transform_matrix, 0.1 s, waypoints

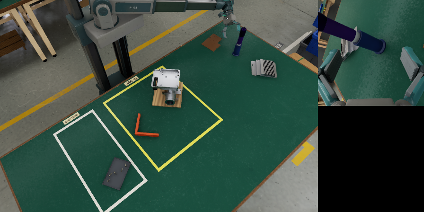R 560 636 97, 76 -52 -39, -61 -36 -71, 96. Base. Camera 1283 -489 1185, -45 31 -84, 62 78 -5
matrix: -0.235 -0.606 0.760 0.560 -0.774 -0.357 -0.523 0.636 0.588 -0.711 -0.385 0.097; gripper: 0.096
base: 0.000 0.000 0.000

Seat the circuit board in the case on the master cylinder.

matrix: -0.358 -0.603 0.713 0.551 -0.855 -0.096 -0.510 0.633 0.376 -0.792 -0.481 0.093; gripper: 0.095
